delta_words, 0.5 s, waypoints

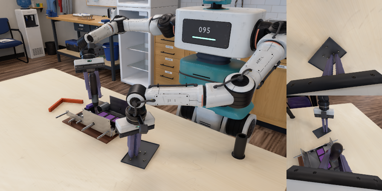R -213 417 910, 20 77 -61, -95 0 -32, 30. L -44 560 705, -8 98 17, -90 0 -44, 9. Base. Camera 577, 0 42 91, 100 1 0

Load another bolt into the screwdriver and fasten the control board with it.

R right 0 tipaway 0 close 30 L tipaway 0 close 9 B500500500
